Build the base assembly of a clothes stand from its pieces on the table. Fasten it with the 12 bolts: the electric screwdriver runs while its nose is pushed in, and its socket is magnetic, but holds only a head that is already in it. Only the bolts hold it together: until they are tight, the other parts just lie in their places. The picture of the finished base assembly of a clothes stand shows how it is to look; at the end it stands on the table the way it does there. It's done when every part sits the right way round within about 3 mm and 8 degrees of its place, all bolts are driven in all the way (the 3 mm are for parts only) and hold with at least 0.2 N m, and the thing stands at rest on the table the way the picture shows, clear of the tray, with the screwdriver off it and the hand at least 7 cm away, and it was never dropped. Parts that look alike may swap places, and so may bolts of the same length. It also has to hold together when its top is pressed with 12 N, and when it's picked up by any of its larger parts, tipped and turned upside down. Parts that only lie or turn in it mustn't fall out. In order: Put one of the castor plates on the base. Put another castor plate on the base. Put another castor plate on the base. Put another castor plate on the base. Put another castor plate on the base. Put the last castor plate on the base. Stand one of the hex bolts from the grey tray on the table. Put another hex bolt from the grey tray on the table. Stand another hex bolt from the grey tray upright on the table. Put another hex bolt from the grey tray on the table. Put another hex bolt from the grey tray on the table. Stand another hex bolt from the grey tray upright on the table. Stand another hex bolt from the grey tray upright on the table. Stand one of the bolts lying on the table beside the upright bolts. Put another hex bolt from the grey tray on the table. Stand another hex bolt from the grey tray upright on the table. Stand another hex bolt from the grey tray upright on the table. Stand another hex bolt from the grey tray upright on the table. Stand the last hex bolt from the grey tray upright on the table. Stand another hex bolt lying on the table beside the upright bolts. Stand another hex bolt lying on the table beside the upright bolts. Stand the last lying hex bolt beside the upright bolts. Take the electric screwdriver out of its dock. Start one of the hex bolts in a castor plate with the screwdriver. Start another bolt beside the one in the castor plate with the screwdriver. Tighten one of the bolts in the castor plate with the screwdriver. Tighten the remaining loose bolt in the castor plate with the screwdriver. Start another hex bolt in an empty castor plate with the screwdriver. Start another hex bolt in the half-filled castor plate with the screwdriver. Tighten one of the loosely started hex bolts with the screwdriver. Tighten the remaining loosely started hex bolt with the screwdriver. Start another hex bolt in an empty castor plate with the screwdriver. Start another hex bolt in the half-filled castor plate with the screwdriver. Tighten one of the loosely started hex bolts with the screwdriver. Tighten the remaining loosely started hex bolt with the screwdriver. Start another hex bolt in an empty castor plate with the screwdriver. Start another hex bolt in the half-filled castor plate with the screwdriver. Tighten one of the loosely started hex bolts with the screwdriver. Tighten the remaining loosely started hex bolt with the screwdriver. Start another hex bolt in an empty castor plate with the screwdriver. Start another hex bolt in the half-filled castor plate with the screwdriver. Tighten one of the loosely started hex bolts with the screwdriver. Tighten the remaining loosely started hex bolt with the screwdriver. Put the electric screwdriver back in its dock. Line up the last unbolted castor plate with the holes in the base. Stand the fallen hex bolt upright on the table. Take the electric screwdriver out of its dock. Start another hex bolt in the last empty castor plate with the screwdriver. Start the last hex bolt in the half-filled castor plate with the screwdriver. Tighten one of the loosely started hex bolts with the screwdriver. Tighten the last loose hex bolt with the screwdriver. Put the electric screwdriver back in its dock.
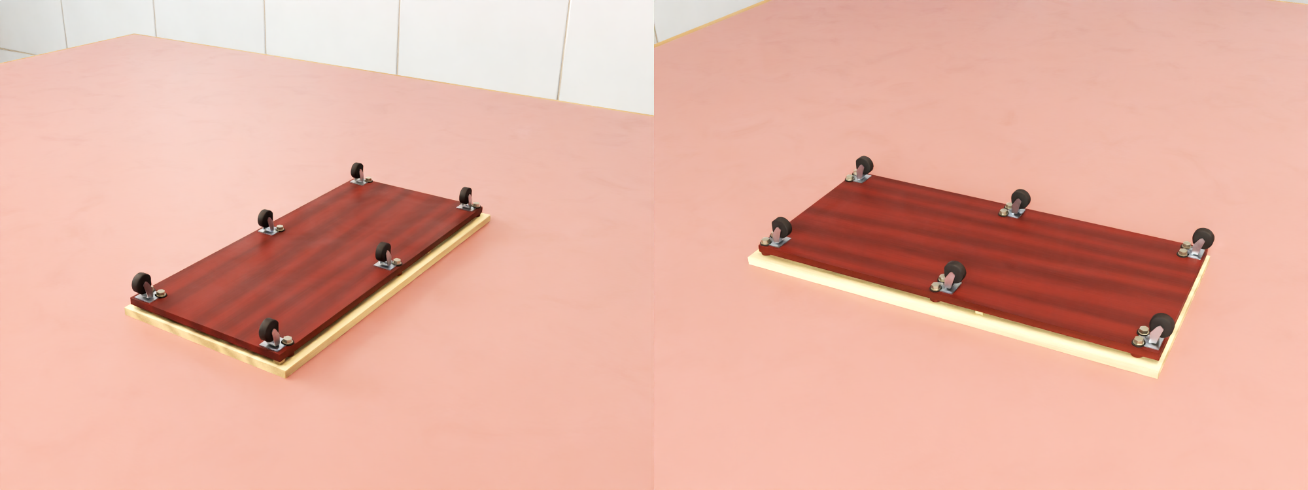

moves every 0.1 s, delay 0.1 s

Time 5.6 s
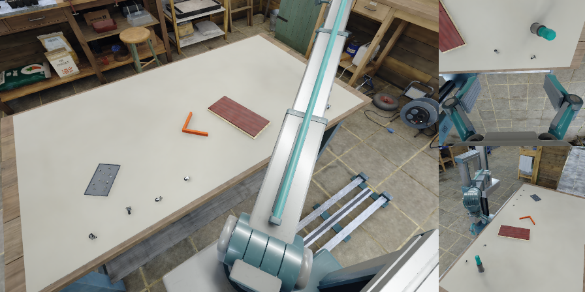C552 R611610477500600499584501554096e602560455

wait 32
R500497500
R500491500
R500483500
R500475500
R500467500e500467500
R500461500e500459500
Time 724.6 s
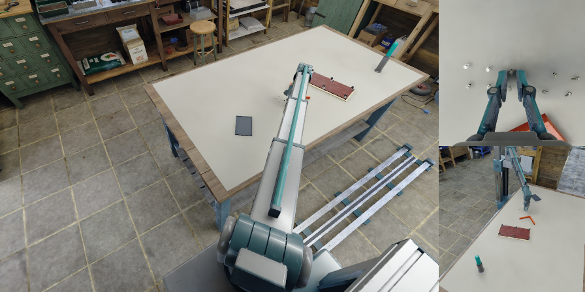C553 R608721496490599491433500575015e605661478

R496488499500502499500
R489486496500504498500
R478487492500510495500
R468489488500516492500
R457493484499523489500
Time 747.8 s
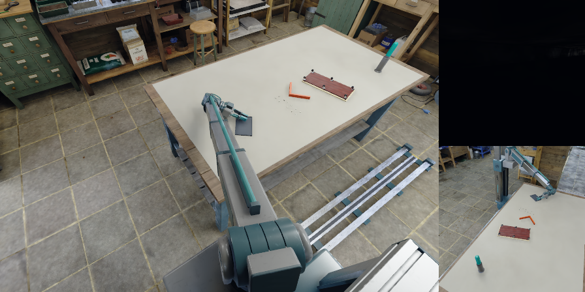C553 R538722470591534476526500597010e491694460

hold
hold
hold
hold
hold
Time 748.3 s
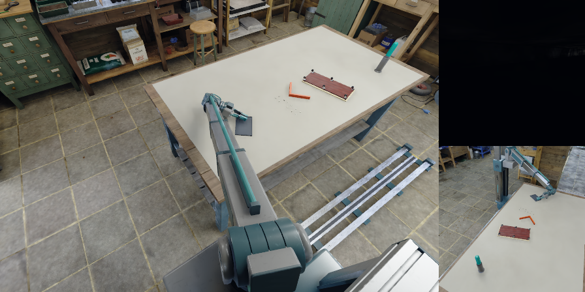C553 R538722470591534476526500597006e491694460

R500498500
R500496500
R500493500
R500490500
R500487500
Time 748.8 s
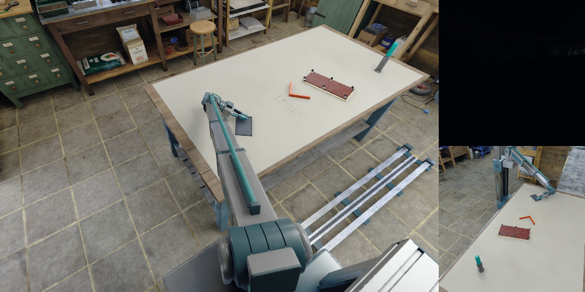C553 R538720470591534476526500597006e491693460

R500487500
hold
hold
hold
hold
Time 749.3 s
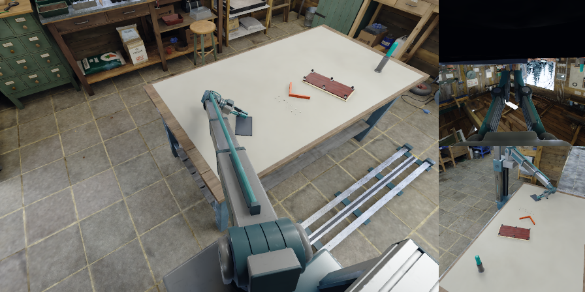C553 R538717470591534476526500597006e491689460

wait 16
R503497501501501501500
R508491503502502503500
R516483507505504507500
R525477511508507512500
R535476515512510516500
R545480519515513520500
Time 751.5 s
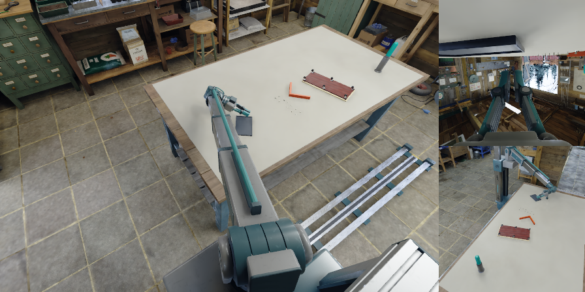C553 R542713471588540474529498596006e496683462

R552486522517515524500
R556492525519516527500
R557495526520517528500
R558499526521518529500
R559501526522518529500
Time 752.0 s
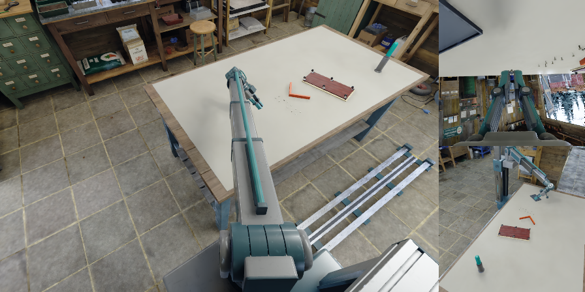C553 R562707480564571471550490586006e525662471

R559503527522518530500
R558504527521517529500
R557505527520516528500
R555507526519515525500
R551511523517514523500
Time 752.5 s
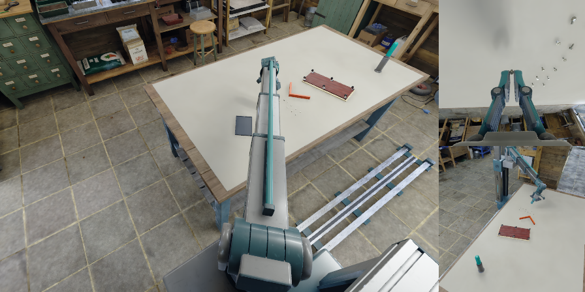C553 R584709490525596484572493569006e565651475

R545516520515512520500
R536521517512510516500
R526524512509508512500
R515524507506505508500
R508520503
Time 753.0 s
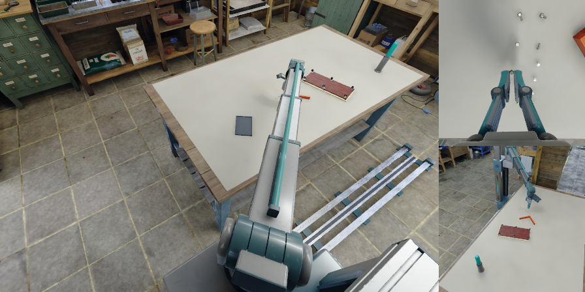C553 R601715498497600501583501555006e595655474

R503514501
hold
R500503500
hold
hold
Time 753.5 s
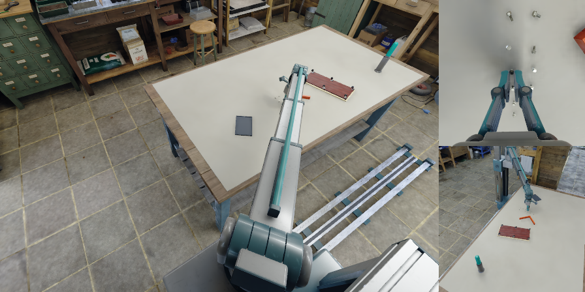C553 R603721499494600505585503553006e598660473

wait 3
R500501500
R500502500
R500503500
hold
R500502500
hold
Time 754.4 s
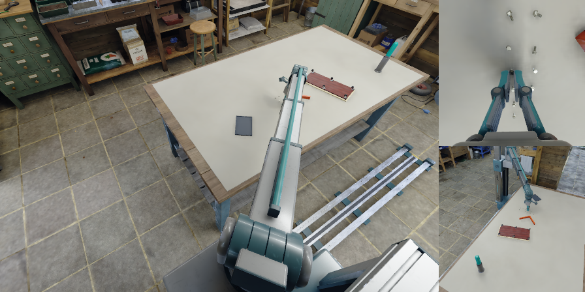C553 R603722499494600504585503553006e598660473

R500502500
hold
R500502500
hold
R500500500
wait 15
R500500500500501500515
R500500500500501500509
hold
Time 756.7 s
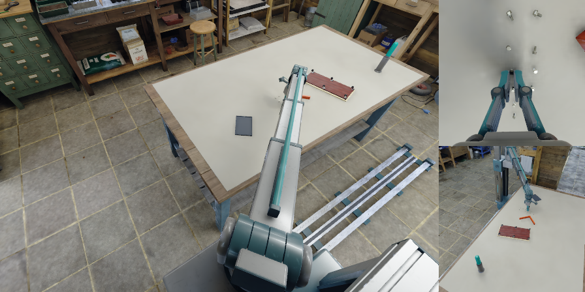C553 R603722499494600504585503553007e598661473

hold
hold
R500498500
R500496500
R500493500
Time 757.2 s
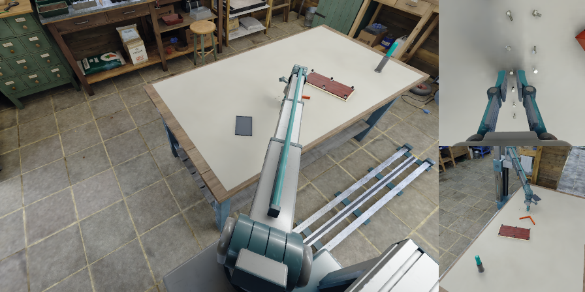C553 R603722499494600505585503553015e598661473

R500490500500499500500
R500488499500497500500
R500487499500494499500
R499489498499488496500
R498493498499481494500
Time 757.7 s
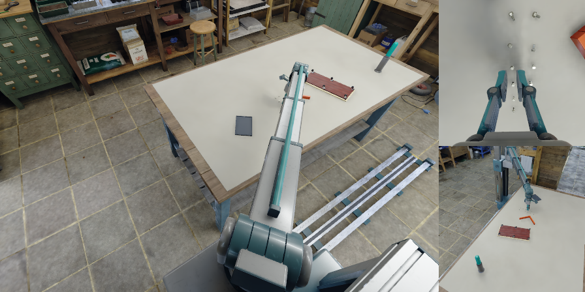C553 R603717499494600504583503556015e598657473

R497496498498473491500
R497498498498467489540
R497499497498462488540
R497500497498459487540
R496501496498457486540
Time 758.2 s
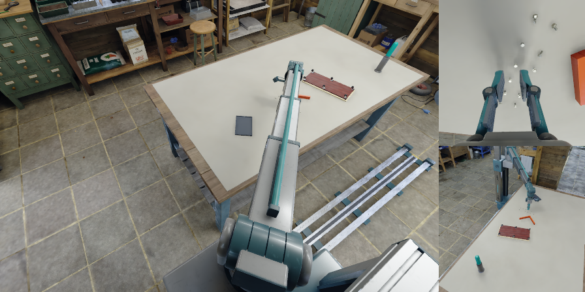C553 R602716498505600502555495584032e592655473

R496501497497456486540
R496501497497456486540
R497501497497457486528
R497501497498459487500
R496501497498461487500
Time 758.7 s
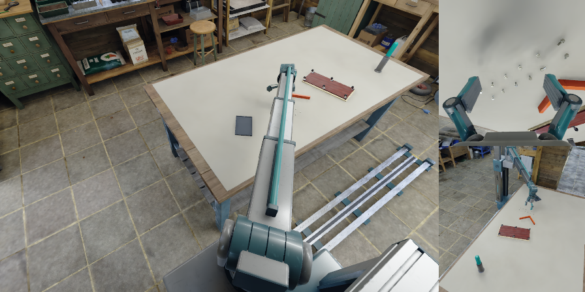C553 R601716497521597506497494600096e583657469

R496501497498466489500
R496501497498470490500
R497501498499476492500
R497500498499481494500
R498500499500487496500
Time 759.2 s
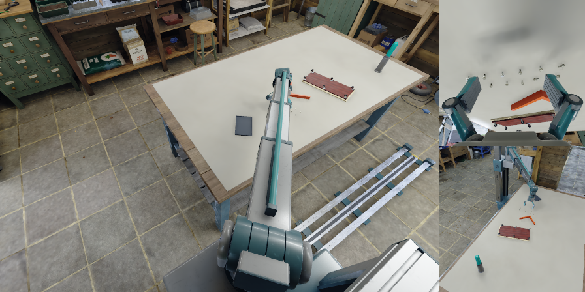C553 R599717496530594515455500589096e576659463

hold
hold
hold
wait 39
R499500505501502497500
R499500512503504492500
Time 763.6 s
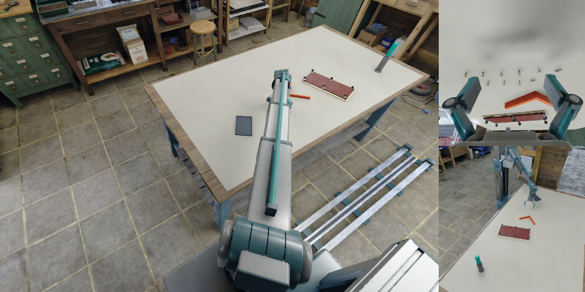C553 R599717495531593518447501585096e575659461

R498500521505506486500
R498500526507508480500
R498499530509511475500
R498499532511513471460
R497498533512513469460
